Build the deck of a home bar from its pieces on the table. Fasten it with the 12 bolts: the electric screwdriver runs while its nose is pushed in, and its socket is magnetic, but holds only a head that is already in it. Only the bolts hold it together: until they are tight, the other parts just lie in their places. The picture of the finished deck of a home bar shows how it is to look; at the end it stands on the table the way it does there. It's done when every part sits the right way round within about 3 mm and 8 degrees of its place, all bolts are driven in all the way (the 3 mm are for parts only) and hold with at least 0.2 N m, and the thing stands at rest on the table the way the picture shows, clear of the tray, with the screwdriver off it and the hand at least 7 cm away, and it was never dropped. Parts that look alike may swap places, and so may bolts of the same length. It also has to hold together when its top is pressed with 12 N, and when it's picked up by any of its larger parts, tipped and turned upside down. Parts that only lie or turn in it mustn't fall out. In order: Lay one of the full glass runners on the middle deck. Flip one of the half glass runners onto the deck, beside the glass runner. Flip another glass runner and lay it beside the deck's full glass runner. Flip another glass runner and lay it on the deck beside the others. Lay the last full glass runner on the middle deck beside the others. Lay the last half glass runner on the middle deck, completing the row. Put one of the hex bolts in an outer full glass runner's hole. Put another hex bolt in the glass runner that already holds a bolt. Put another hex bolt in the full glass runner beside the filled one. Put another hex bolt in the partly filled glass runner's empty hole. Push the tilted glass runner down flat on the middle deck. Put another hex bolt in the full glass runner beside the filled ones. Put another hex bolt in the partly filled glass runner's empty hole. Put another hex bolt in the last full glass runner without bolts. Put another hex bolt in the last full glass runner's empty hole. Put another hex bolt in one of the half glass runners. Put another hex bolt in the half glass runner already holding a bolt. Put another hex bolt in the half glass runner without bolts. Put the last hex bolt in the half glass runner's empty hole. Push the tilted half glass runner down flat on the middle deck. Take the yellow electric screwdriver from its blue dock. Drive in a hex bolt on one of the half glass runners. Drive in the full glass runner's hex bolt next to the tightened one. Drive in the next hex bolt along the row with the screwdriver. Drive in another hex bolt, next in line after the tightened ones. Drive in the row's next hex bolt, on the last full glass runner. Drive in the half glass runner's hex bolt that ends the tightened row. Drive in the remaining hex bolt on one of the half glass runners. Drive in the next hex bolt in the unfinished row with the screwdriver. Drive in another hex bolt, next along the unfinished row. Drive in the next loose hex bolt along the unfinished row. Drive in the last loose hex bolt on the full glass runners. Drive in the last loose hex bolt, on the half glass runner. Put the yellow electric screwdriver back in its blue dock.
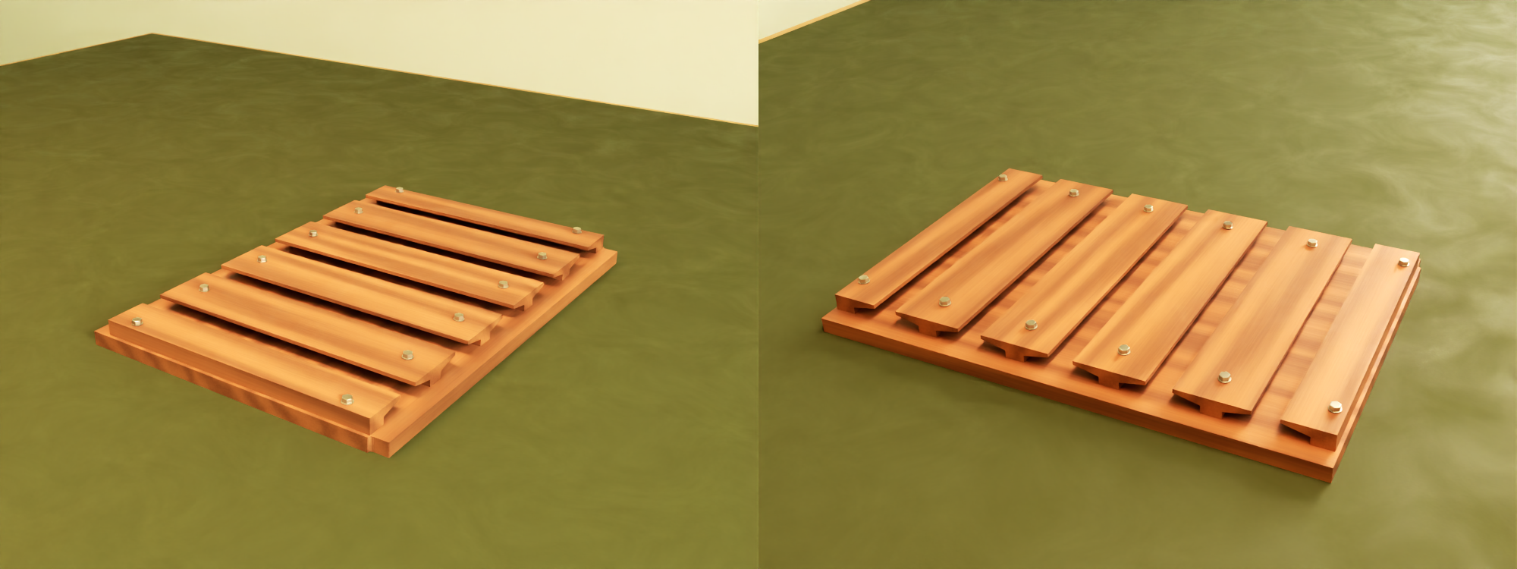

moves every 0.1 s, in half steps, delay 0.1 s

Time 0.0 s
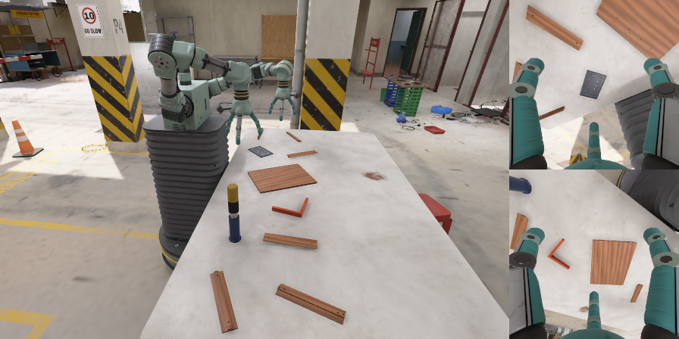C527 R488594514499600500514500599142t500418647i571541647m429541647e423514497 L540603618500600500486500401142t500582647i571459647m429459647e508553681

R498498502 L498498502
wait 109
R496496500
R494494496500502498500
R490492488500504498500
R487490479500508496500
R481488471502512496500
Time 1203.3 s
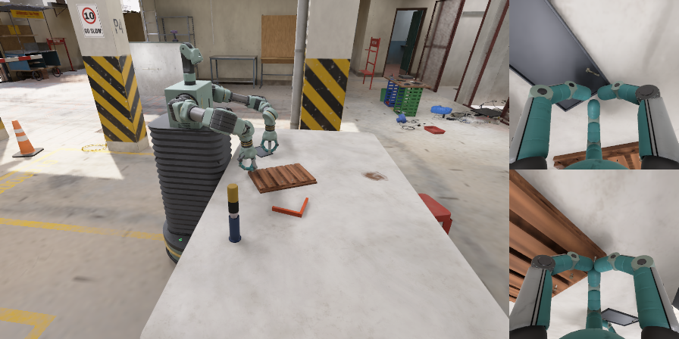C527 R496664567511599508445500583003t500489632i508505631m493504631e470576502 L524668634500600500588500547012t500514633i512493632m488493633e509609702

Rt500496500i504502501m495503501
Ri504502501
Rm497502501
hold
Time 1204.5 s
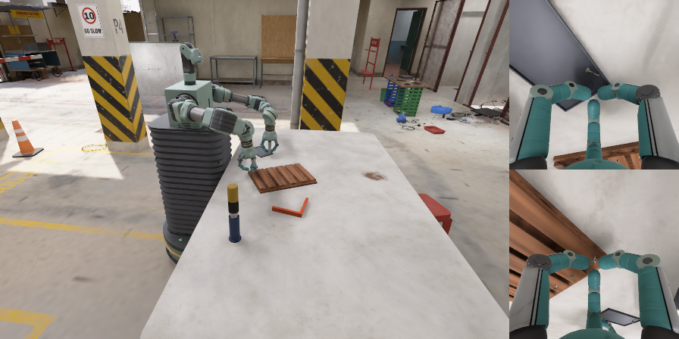C527 R496664567511599508445500583014t500485632i513508632m487508632e470576502 L524668634500600500588500547012t500514633i512493632m488493633e509609702

hold
hold
hold
hold
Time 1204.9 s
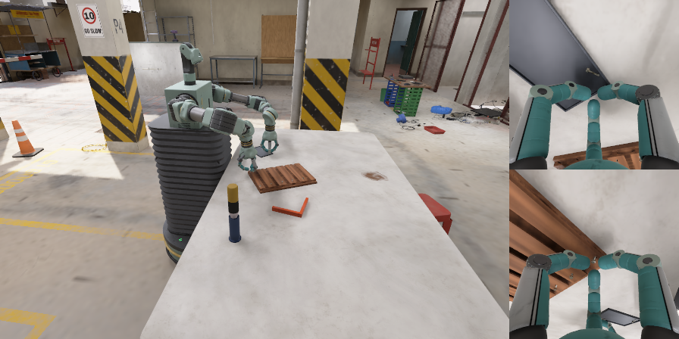C527 R496664567511599508445500583014t500485632i513508632m487508632e470576502 L524668634500600500588500547012t500514633i512493632m488493633e509609702

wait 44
R498490502 L496498508502500494500
R498474502 L491498522509500484500
R498450502 L489500538513498476500
R498420502 L486502548517496471500e501474518
R498406504 L486506546515496473500
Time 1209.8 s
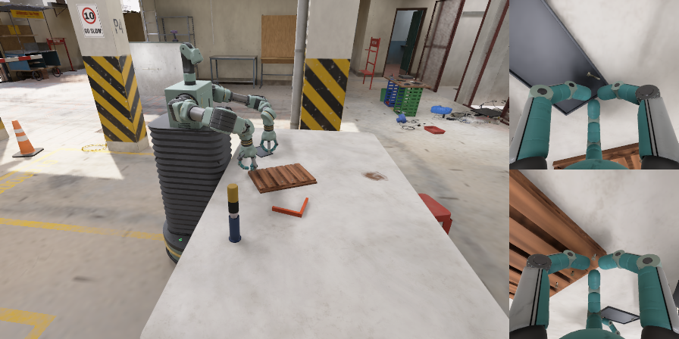C527 R496662567511599508445500583014t500485632i513508632m487508632e470574502 L524669636505600503588494547012t500514633i512493632m488493633e509608703

R498410502 L489512532513498480500e506474506
R498432502 L493514518
R498458500 L496514506e506486494
L498510502
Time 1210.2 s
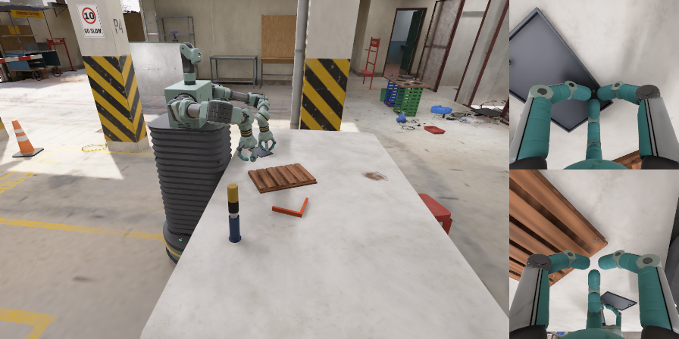C527 R496649567511599508445500583014t500485632i513508632m487508632e467566501 L523670642517598510586480547012t500514633i512493632m488493633e509604705

L498506500
L498504502500498500500t500499499i499501499m501501499
L498504502t500497498i496502498m504503498
Lt500496498i495503497m505503497
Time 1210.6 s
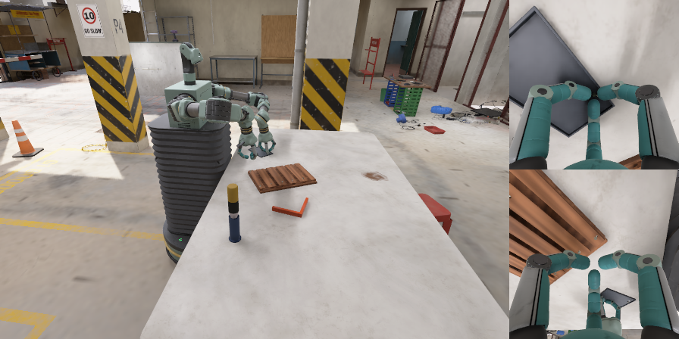C527 R496647567511599508445500583014t500485632i513508632m487508632e466565501 L523672642518598511586479547011t500514633i512494632m489493632e510603705

L498496502
Lt500497499i497502498m503502498
L498498502
hold
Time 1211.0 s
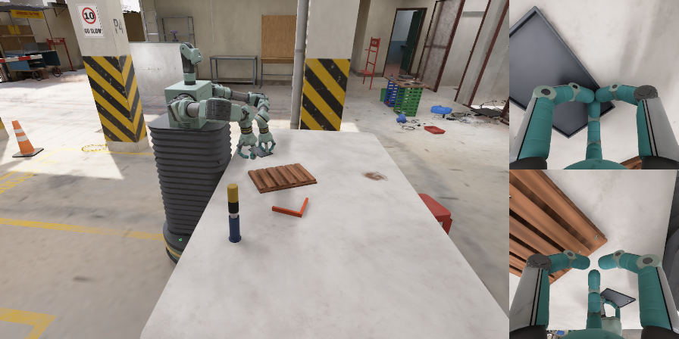C527 R496647567511599508445500583014t500485632i513508632m487508632e466565501 L522672642517598511585479548002t500511631i508496630m493496630e510604705

Lt500498499i497501499m503501499
L496500500
L488500498500502500500e502494496
L482502495496502504500e502490498
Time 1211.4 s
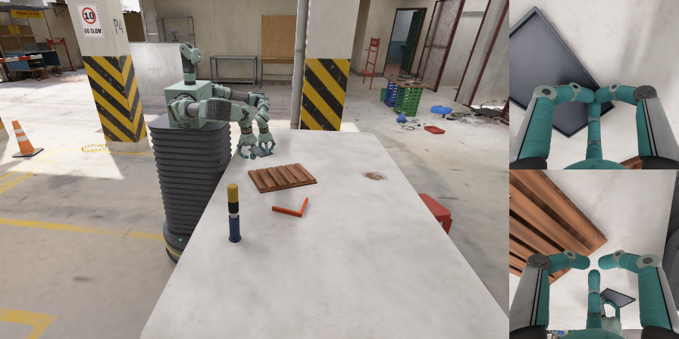C527 R496647567511599508445500583014t500485632i513508632m487508632e466565501 L522672642517598511585479548002t500510631i508496630m493496630e510604705

L478502495491502514500
L480502495485500523500
L482502497481500529500t500497499
L488502500481500527500
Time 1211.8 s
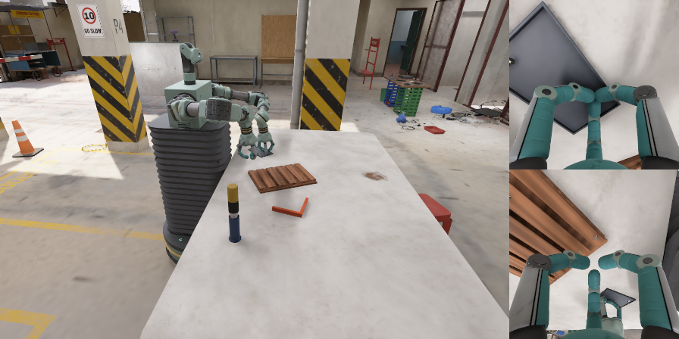C527 R496647567511599508445500583014t500485632i513508632m487508632e466565501 L520672641513599508587485548002t500510631i507496630m493496630e510603706

L490502500487500520500
L494500502
L496496500498500506500
L496490500
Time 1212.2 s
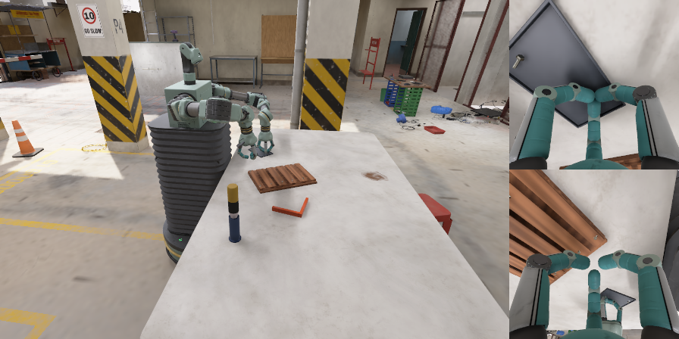C527 R496647567511599508445500583014t500485632i513508632m487508632e466565501 L519672641502600500588499548002t500510631i508496630m493496630e508605709

L496482500
L496480500i496502498m503502499
L498482500t500497498
hold
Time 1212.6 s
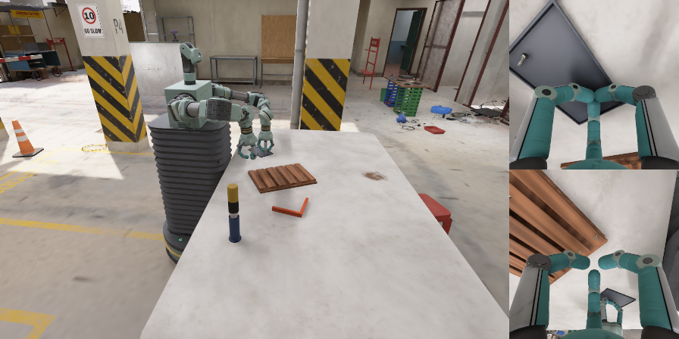C527 R496647567511599508445500583014t500485632i513508632m487508632e466565501 L518670640500600500588500548002t500509632i507496631m493496630e508604710

hold
Lm504502498
hold
hold
